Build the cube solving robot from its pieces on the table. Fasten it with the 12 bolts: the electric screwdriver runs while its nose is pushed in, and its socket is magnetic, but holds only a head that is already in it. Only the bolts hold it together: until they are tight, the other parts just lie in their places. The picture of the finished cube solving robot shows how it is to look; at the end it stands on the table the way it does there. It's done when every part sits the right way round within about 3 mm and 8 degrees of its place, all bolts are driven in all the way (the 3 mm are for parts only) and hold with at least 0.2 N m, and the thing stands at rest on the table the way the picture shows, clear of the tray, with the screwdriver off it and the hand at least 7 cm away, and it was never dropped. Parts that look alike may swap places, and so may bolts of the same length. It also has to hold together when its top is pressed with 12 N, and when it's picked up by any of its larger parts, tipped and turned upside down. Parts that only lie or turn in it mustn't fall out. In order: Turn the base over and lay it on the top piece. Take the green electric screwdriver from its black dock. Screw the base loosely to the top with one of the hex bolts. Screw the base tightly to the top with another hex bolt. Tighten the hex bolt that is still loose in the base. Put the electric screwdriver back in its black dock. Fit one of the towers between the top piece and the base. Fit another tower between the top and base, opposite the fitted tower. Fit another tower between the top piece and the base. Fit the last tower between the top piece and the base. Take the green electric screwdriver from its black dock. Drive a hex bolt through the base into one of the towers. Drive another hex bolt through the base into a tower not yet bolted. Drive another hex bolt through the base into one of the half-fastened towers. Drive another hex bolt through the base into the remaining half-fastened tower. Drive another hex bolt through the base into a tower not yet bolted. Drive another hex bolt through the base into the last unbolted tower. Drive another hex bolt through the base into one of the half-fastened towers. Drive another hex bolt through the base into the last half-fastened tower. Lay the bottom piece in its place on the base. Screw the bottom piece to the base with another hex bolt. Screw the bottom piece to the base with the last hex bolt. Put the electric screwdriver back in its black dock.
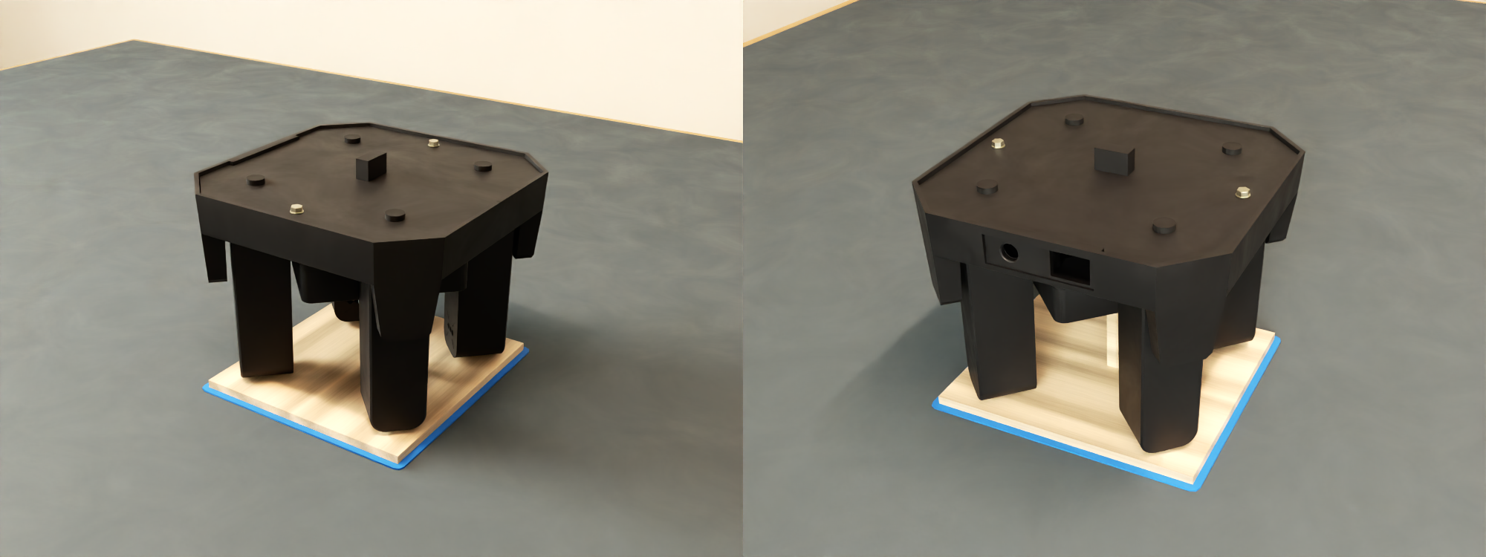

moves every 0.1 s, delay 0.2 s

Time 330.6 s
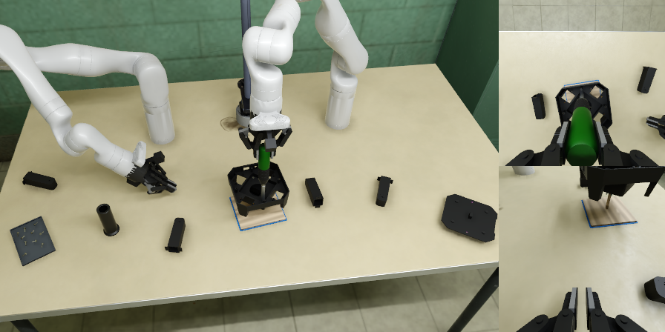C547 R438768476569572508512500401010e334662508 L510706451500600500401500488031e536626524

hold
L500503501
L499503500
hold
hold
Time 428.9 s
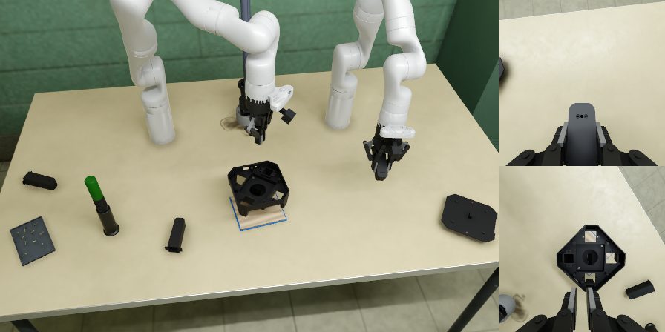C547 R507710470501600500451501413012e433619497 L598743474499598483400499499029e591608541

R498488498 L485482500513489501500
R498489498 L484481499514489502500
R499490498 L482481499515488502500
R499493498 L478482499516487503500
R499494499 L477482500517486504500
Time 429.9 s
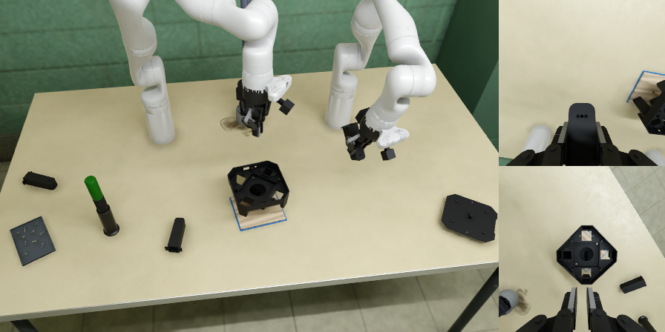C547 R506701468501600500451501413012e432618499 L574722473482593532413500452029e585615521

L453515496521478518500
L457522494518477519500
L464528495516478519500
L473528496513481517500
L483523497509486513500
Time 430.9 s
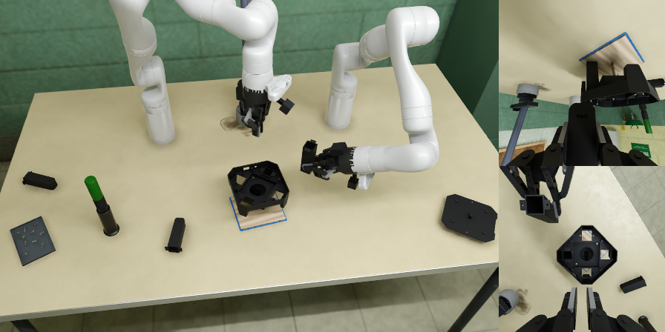C547 R506701469501600500451501413012e432618499 L543735470424551541453500412029e598638491

hold
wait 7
R503500500500503500500
R506500500500507500500
R514501500500515500500
R522501499500524500500e526501508
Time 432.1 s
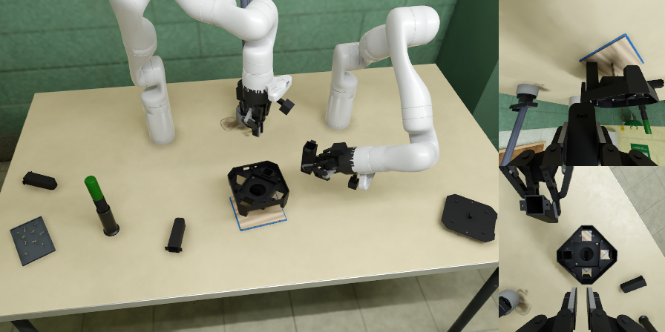C547 R506701468501600500450501413012e433618499 L544735470424551541453500412029e598638491

R528501500500529500500e536500516
R529499499500531500500e538500518
R529500500500532500500e538503517
R528501500500533500500e537505517
R528502501499533500500e536506518
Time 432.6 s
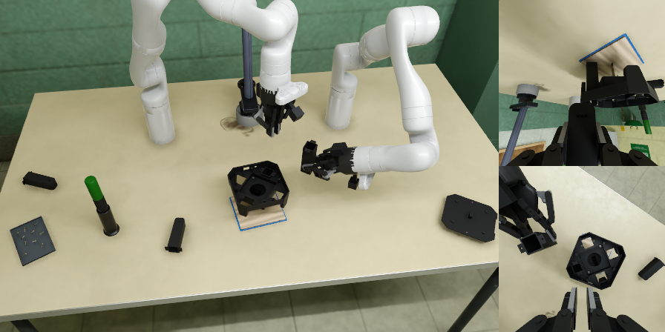C547 R518702468501600500418501443012e447619503 L544735470424551541453500412029e598638491

R529502500499532500500e537509517
R530501500500532500500e540513516
R529501499500532500500e540516514
R528503499499531500500e538518512
R526505499499528500500e533519509
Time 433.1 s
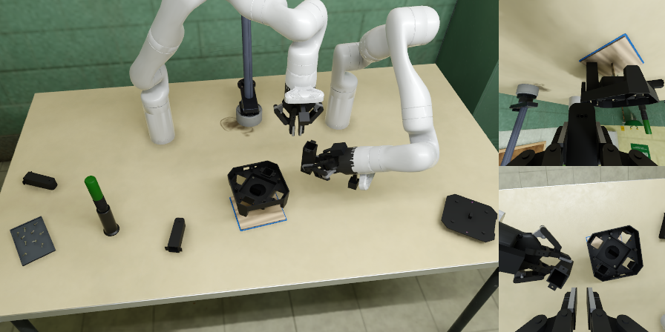C547 R533702469501600500400501501012e467623512 L544735470424551541453500412029e598638491

R520508499500522500500
R513510499500515500500
R507509499500508500500
R503506500
hold
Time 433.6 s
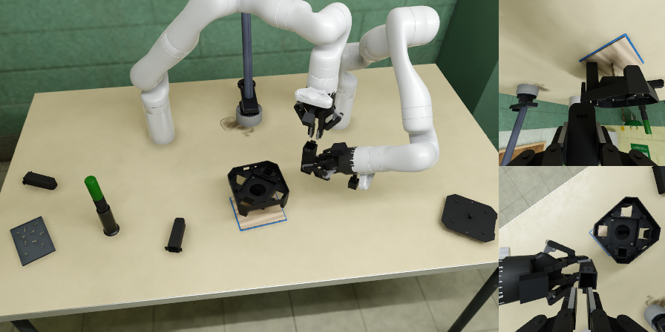C547 R545705468501600499411501545012e482632516 L544735470424551541453500412029e598638491

hold
R500500500
hold
hold
hold
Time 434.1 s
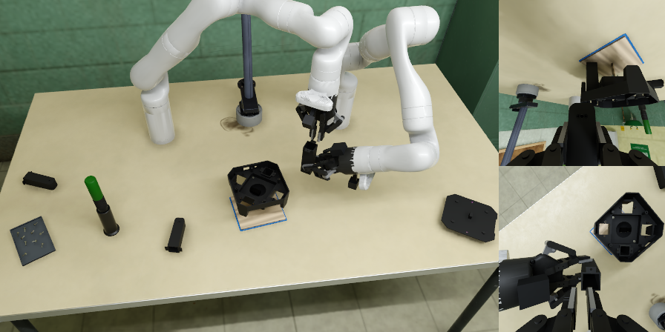C547 R546707468501600499412501547012e483632516 L544735470424551541453500412029e598638491

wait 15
R500501500
R500503500
R500507500500501500500
R500511500
R500513500500501501500
R500514500
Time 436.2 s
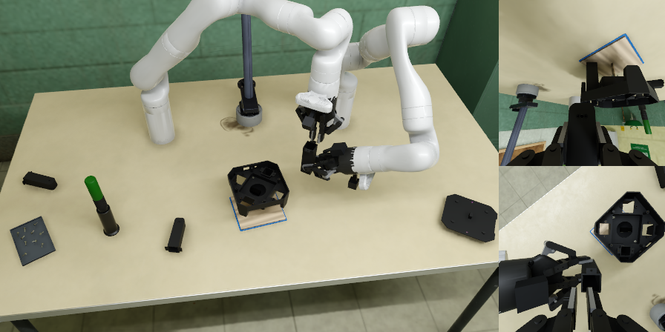C547 R546708468501600499412501547012e483632516 L544735470424551541453500412029e598638491

R500513500
R500510499
R501506500
R500505501
hold
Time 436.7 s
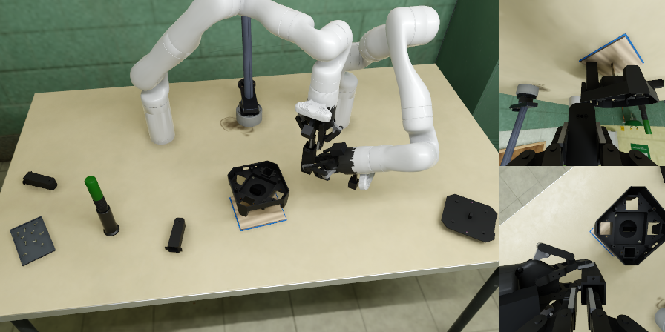C547 R546715468500600499412500548012e484633516 L544735470424551541453500412029e598638491

hold
hold
hold
R500500500500500500488
hold
hold
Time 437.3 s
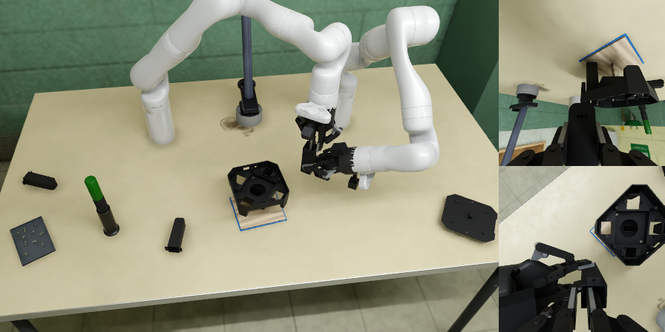C547 R546716468500600499412500548012e484633516 L544735470424551541453500412029e598638491

hold
hold
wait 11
L500500500500500500523
hold
hold
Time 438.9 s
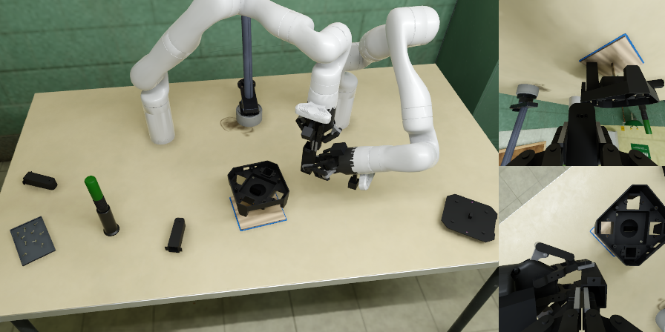C547 R546716468500600499412500548002e484633516 L544735470424551541453500412029e598638491

hold
hold
hold
L501499500
L504497498
L508494495
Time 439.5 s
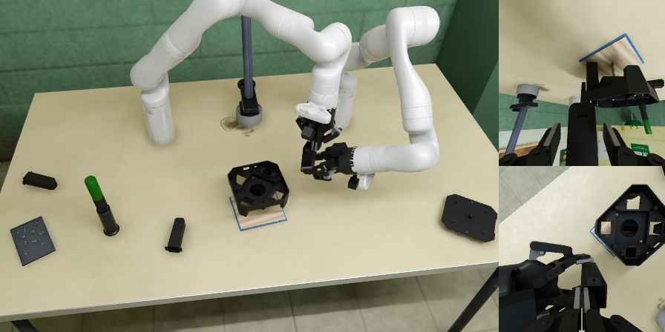C547 R546716468500600499412500548002e484633516 L544735470424551541453500412053e598638491

L513492492
L515490491
L516490491
L513491493501500501500
L510495495
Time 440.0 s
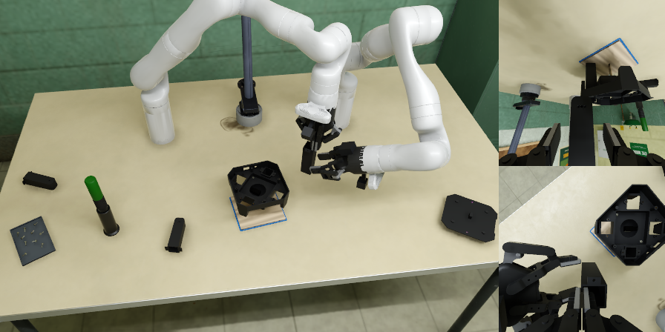C547 R546716468500600499412500548002e484633516 L550731466424551541453500412053e600638492

L505497497
hold
hold
L500500500
hold
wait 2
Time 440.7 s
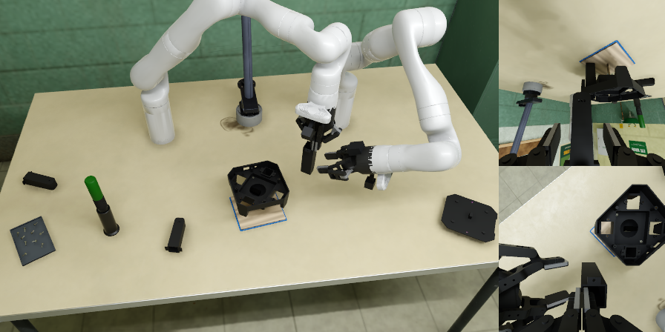C547 R546716468500600499412500548002e484633516 L553729464424550541453501412053e602639491

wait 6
R499500499
R497500498500496500500 L502498502498498497500
R492500497500492500500 L505496504496495492500
R484499495500484500500e484490494 L509490507493491485500
R475499492500477500500e473486486 L514488511491487479500
R471499490501473500500e466485481 L517485512491485475500
R471500491500472500500e465486481 L518487512492485473500
